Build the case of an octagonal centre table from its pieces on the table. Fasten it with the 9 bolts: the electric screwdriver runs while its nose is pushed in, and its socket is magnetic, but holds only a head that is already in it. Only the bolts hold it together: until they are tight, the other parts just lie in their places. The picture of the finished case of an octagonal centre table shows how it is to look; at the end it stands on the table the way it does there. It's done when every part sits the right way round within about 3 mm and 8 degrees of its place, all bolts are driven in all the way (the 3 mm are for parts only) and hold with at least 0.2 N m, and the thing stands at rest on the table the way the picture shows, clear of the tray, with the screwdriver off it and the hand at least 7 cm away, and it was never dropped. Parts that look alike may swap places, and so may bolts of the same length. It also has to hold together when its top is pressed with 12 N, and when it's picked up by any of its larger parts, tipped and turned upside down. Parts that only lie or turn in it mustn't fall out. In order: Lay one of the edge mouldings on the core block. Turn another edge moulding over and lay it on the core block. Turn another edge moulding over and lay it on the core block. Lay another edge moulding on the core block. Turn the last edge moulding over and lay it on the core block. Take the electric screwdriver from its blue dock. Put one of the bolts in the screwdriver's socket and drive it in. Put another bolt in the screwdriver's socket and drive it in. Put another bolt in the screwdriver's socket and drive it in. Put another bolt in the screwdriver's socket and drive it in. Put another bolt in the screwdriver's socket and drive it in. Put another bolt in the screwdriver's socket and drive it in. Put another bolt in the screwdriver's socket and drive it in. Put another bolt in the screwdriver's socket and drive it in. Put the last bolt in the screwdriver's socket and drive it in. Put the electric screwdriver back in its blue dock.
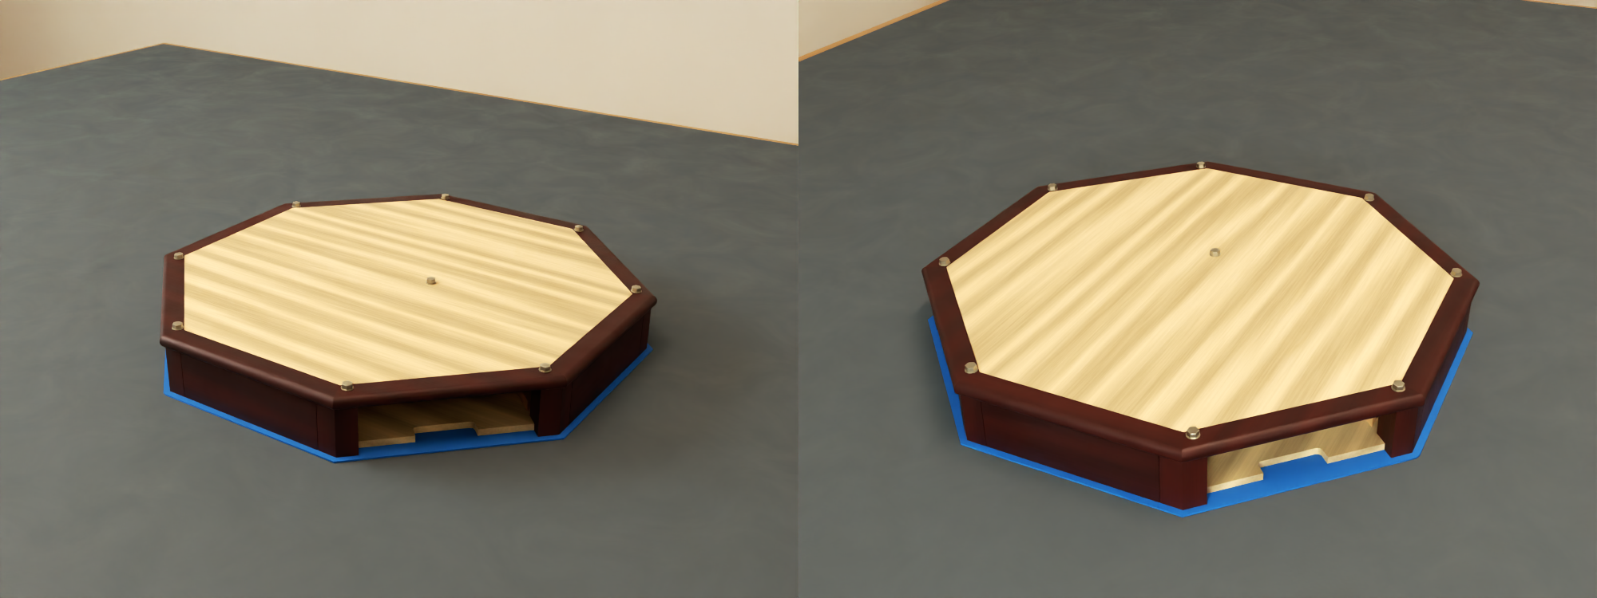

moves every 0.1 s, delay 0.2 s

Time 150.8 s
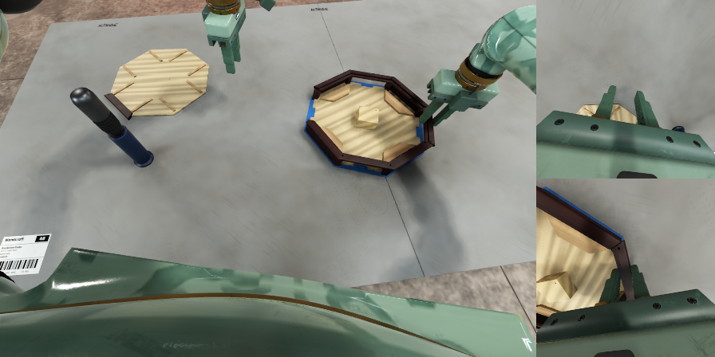C565 R601616344498600501597502477021e615558273 L478596372500600501476501403034e434523316

R498500500
hold
R499501500
hold
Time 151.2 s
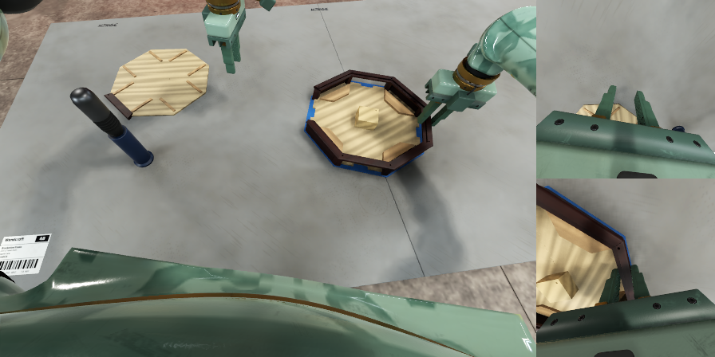C565 R600616345498600501597502477021e614558273 L478596372500600501476501403034e434523316

hold
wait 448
R500501499500500500513
hold
hold
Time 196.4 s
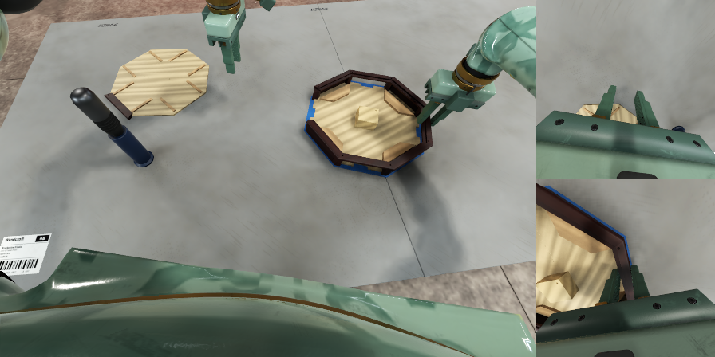C565 R600616345498600501597502477021e614558273 L478596372500600501476501403034e434523316

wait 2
R500498499
R500496499
R500493500
R500487500
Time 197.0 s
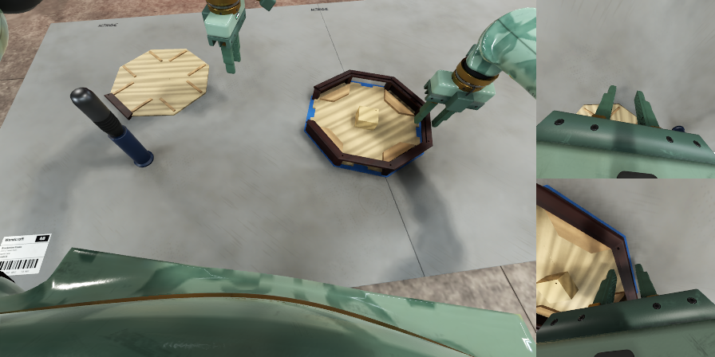C565 R600616344498600501597502477034e615558273 L478596372500600501476501403034e434523316

R500480499
R500478499
R500482499
R500489499
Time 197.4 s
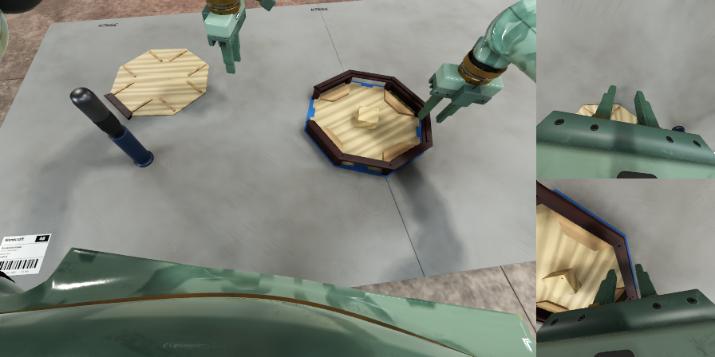C565 R600610344498600501597502477034e616554273 L478596372500600501476501403034e434523316

R500495500
hold
hold
hold
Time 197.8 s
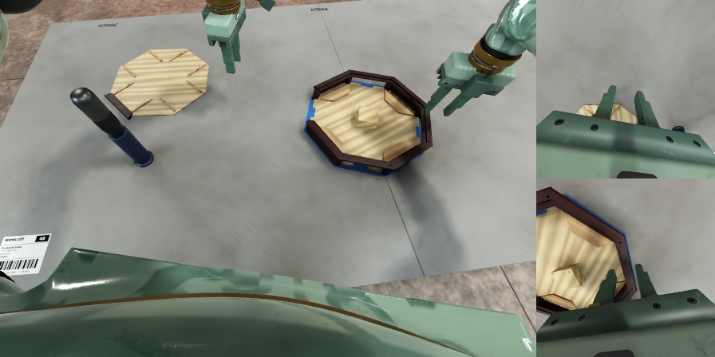C565 R600606344498600501597502477034e616553273 L478596372500600501476501403034e434523316

R500499499
B499503496
B495511483
R499499499 B490523465
R499498498500500500500 B486533450
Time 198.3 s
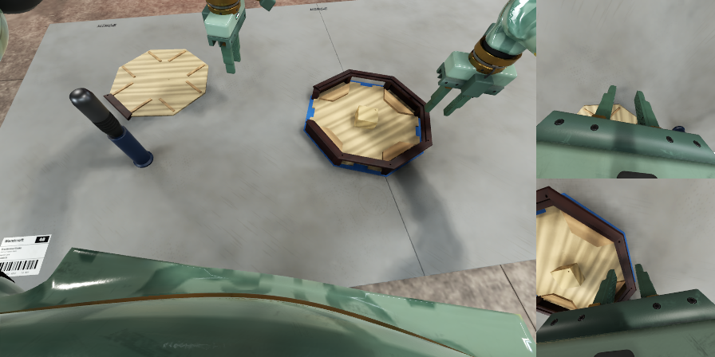C565 R600606344498600500597502477034e616553273 L478596371500600500476500403034e434523315

B484541439
B483543436
B484541438
B486536446
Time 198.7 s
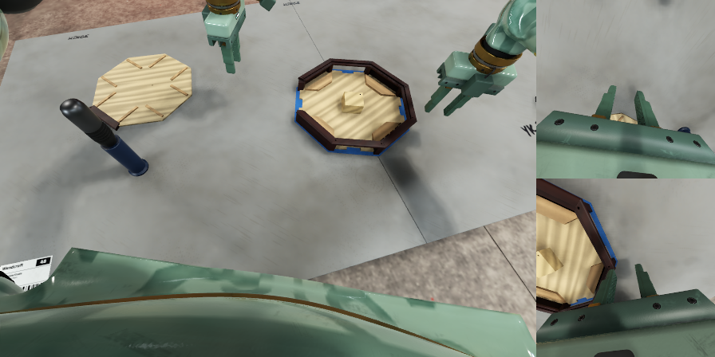C565 R600606344498600500597502477034e616553273 L478596372500600501476501403034e434523316

R500500500 B489527459
B493515476
hold
hold
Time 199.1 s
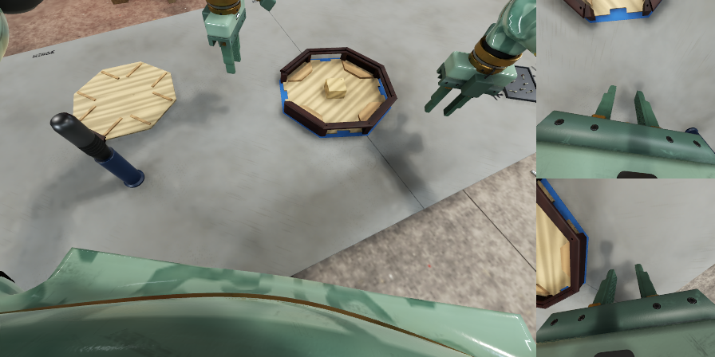C565 R600606344498600501597502477034e616553273 L478596372500600501476501403034e435523316

hold
hold
hold
hold
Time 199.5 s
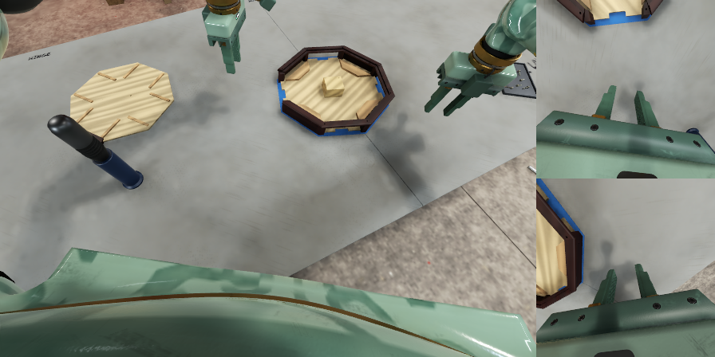C565 R600606344498600500597502477034e616553273 L478596372500600501476501403034e434523316

hold
hold
hold
hold
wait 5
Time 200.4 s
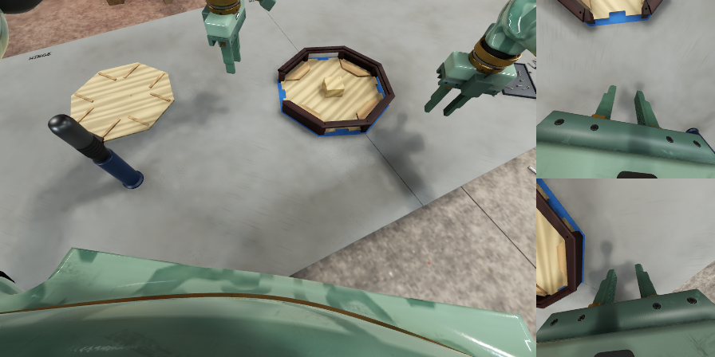C565 R600606344498600500597502477034e616553273 L478596372500600501476501403034e434523316

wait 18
L499499500500500500466
L493497501501502500500
L485495502501503500500
L471490505502506501500
L459487508503509502500
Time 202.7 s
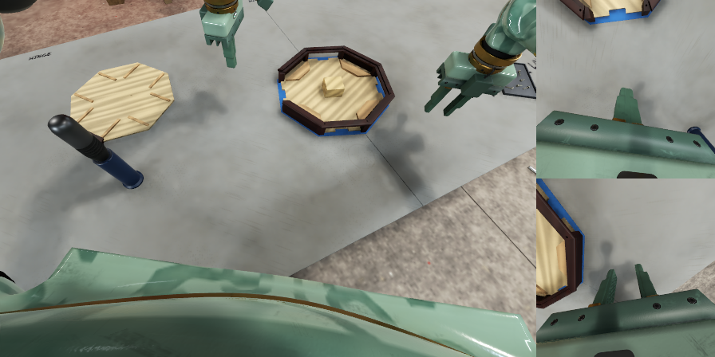C565 R600606344498600500597502477034e616553273 L475595372500600501474501403000e432522316

L453485510504511502500
L451485510504511502500
L451485510503511502500
L451486509503511502500
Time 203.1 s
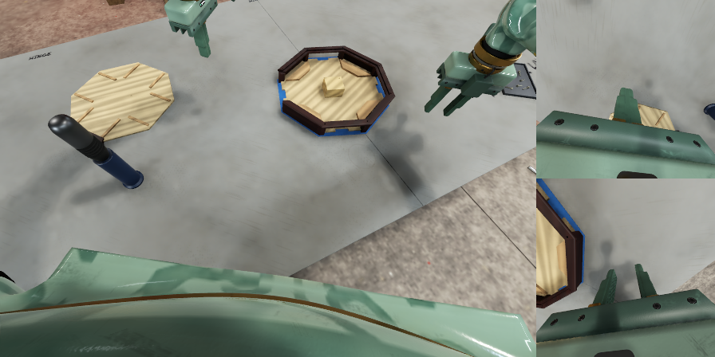C565 R600606344498600500597502477034e616553273 L456589376498600507460506409000e418520313

L451492505503511502500e470497488
L451500499503511503500
L451509493503511503500
L451514489504510503500
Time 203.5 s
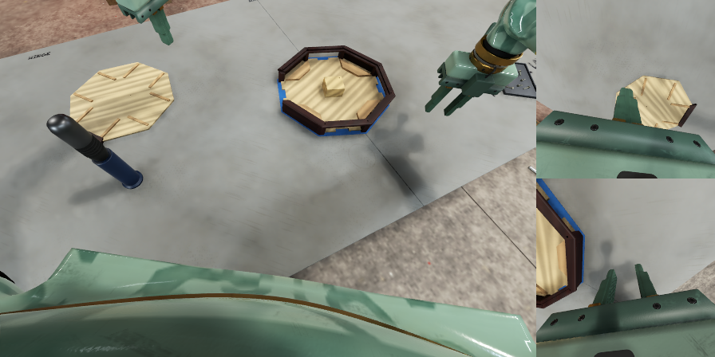C565 R600605344498600500597502477034e616553273 L435585378496599512445508417000e405519307

L449518486504511503500
L448518486503512504500
L448517487503511504500
L450516488503511504500e474510476
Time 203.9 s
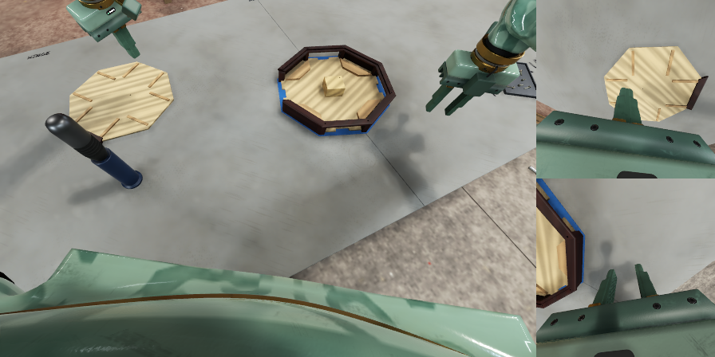C565 R600605344498600500597502477034e616553273 L413592373494598518431509428000e389524297

L451516488503511504500
L451516488503510504500
L451518488503510504500
L452517488503511504500
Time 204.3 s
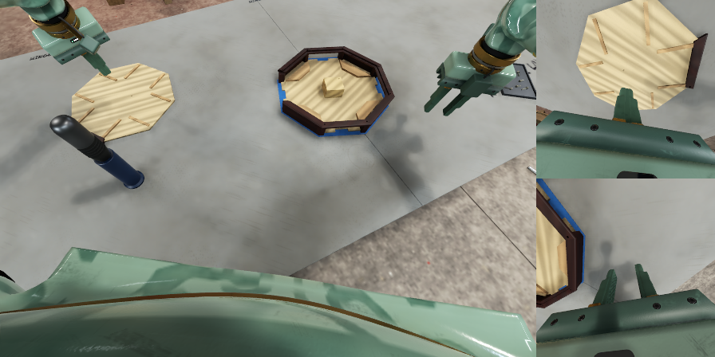C565 R600606345498600500597502477034e616553274 L392601368492597524420508440000e378530288

L452517487503511504500
L452517487503510504500
L453516488503510505500
L455514488503510505500
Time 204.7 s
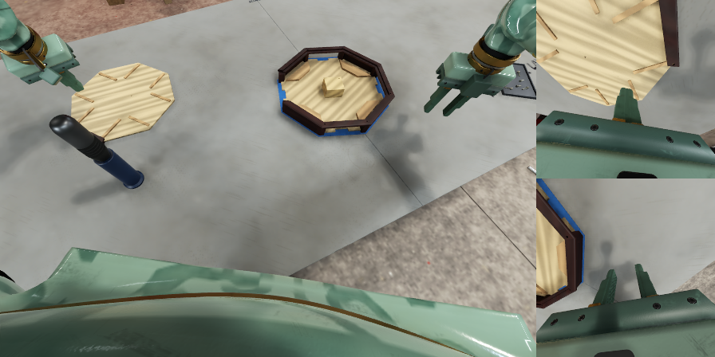C565 R600606345498600500597502477034e616553273 L371609363491595529411505454000e372535278

L465511490502508504500
L477507494501505503500
L489503498
L496501499
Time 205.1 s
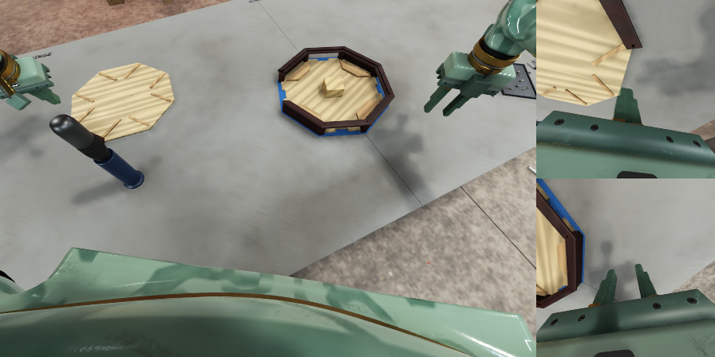C565 R600606345498600500597502477034e616553273 L356614359489594533406501465000e369537274

hold
L500499499
hold
hold
hold
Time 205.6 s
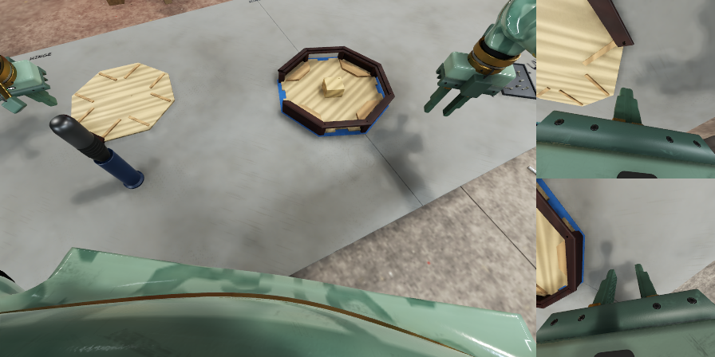C565 R600606345498600500597502477034e616553273 L355614359488594533406501465000e369537273

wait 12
L500500500
L500502500
L501506500
L502511500500501500500
L502514500
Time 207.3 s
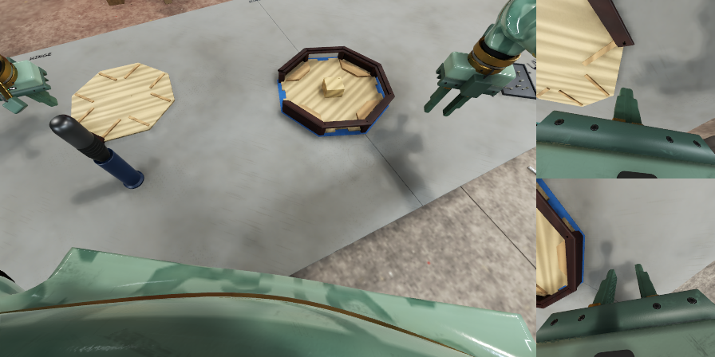C565 R600606345498600500597502477034e616553273 L355615359488594533406501465000e370538274

L501513500e503501506
L500510499
L500507500
L500506499
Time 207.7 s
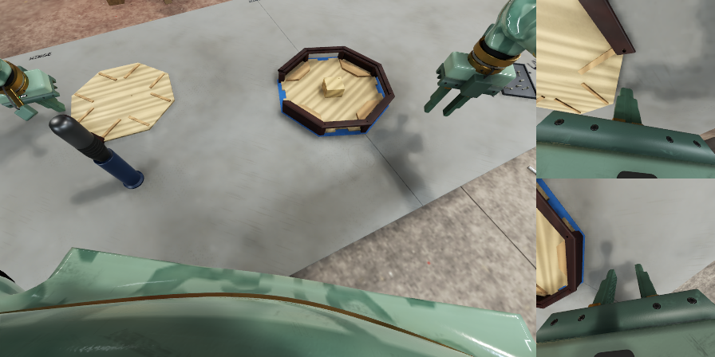C565 R600606344498600500597502477034e616553273 L356621359489594533406501466000e371538276

L500503499
L500501499
hold
hold
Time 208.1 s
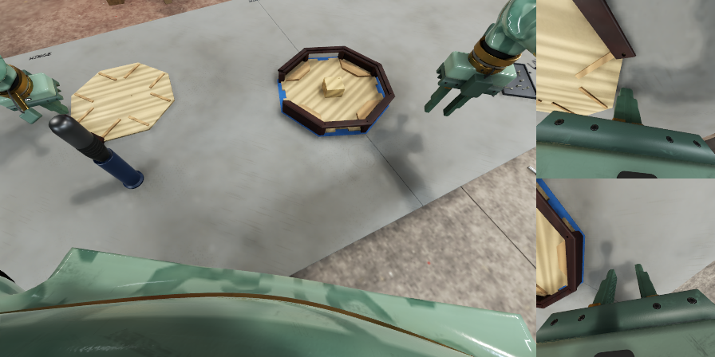C565 R600606344498600500597502477034e616553273 L356623359489594533406501466000e371539276

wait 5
L500499500
L502498500
L504498501
L505499501
L508499502
L511499503
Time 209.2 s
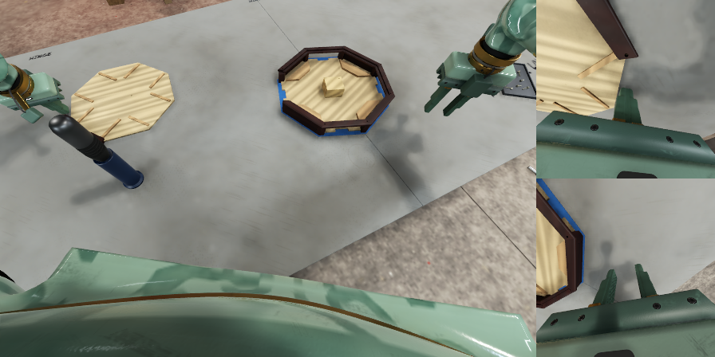C565 R600606344498600500597502477034e616553273 L357622360489594533406501466000e371539277

L514499505
L516500506
L518500507
L520500507
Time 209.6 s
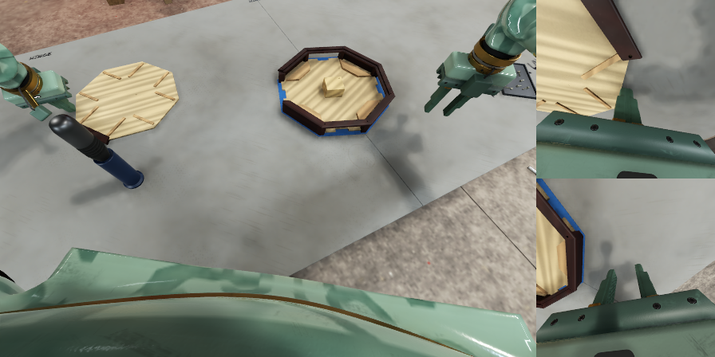C565 R600606344498600500597502477034e616553273 L362622361488594533406500466000e372539278

L519499507
L518499506
L517499505
L518500506
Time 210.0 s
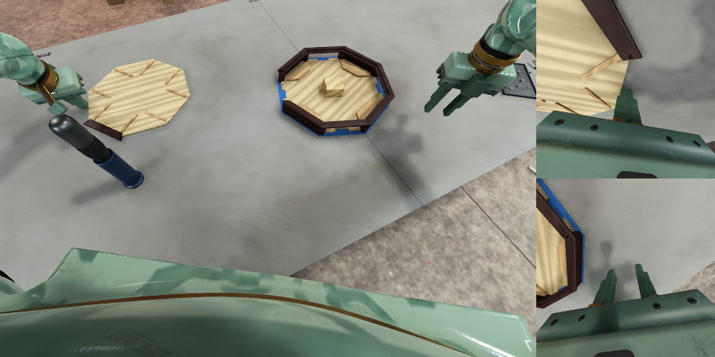C565 R600606344498600500597502477034e616553273 L370622365488594533406500466000e374539281

L519500506
L518500506e507497510
L518499506
L519499507
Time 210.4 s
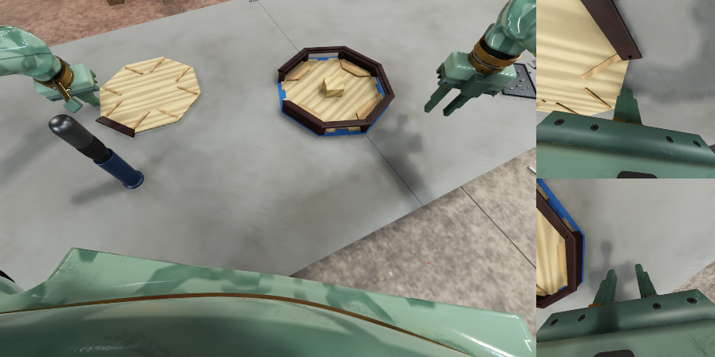C565 R600606345498600500597502477034e616553273 L378622367488594533406500466000e376538285

L518500506
L518500506
L519499506
L518499506
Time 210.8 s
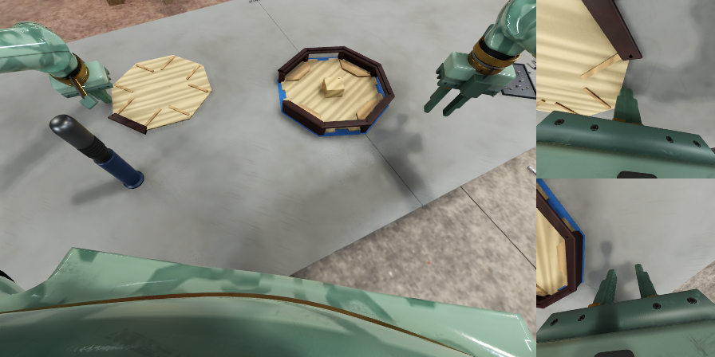C565 R600606345498600500597502477034e616553273 L385623370489594533406500466000e379538289

L518499506
L518499506
L518499506
L517499506
